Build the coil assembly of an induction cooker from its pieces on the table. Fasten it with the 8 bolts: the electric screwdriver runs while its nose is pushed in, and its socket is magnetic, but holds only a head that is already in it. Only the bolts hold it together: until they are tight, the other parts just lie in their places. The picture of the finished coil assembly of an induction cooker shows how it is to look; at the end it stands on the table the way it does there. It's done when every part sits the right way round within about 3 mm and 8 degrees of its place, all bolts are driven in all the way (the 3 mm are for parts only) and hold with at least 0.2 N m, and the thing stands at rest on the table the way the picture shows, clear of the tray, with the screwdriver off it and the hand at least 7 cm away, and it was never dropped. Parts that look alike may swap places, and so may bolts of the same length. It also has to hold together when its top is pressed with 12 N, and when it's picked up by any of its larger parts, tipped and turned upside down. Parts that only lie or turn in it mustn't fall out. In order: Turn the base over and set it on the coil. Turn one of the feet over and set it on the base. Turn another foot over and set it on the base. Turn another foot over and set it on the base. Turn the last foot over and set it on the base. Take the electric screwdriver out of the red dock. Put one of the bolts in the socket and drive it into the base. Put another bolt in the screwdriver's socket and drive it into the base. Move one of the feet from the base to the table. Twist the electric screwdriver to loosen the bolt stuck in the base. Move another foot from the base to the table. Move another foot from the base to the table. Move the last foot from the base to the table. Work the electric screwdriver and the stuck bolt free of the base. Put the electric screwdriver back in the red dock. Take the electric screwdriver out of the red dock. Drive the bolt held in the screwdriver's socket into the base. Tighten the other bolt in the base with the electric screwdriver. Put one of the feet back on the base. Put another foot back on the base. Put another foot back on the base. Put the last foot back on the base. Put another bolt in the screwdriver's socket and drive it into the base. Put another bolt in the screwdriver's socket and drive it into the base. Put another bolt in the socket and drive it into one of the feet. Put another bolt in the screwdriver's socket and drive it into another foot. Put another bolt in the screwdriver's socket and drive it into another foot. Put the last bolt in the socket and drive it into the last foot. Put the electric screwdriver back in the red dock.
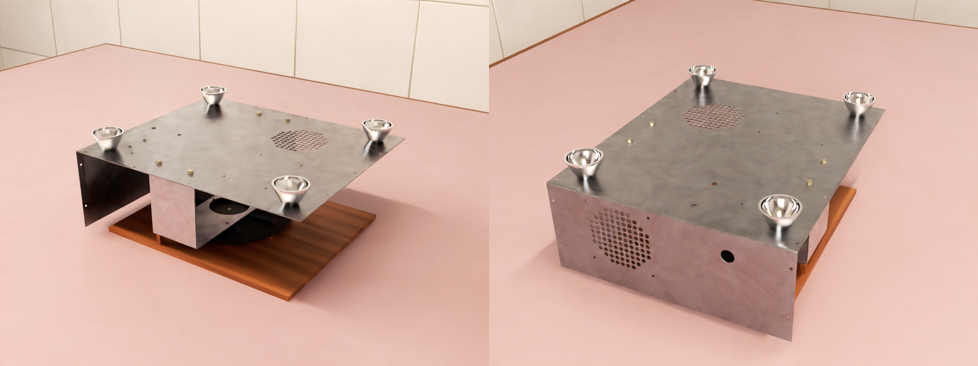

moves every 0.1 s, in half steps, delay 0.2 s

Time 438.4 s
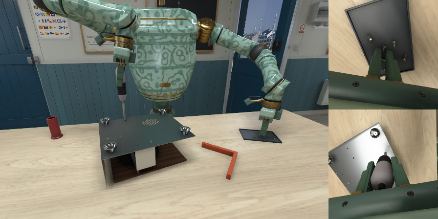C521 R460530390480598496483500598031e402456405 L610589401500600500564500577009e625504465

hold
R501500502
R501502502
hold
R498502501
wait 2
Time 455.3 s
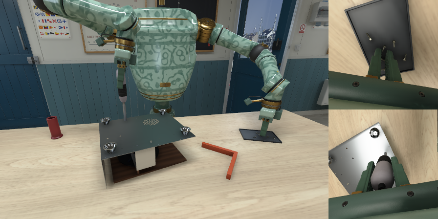C521 R460531390480598496483500598031e403458404 L610589401500600500564500577009e625504465

hold
hold
R498508501
hold
hold
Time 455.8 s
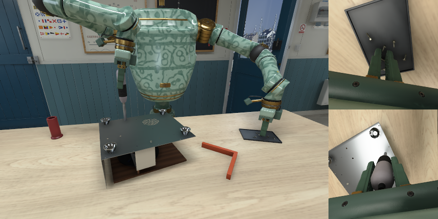C521 R460532390480598496483500598031e403458404 L610589401500600500564500577009e625504465

hold
R498508501
hold
hold
hold
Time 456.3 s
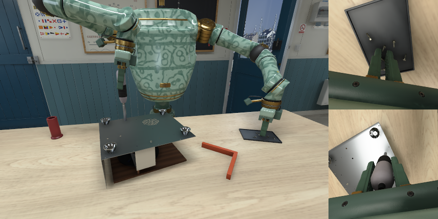C521 R460532390480598496483500598031e403459404 L610589401500600500564500577009e625504465

R498508501
hold
hold
hold
hold
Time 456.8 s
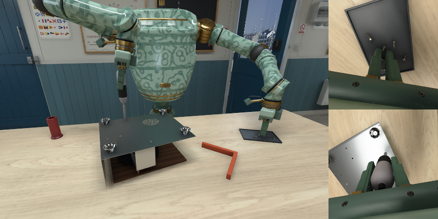C521 R460532390480598496483500598031e403459404 L610589401500600500564500577009e625504465

R499508503 L499498498500504500500
L501500497500508500500
L501502497500508500500
L499506498499508498500
L498508501
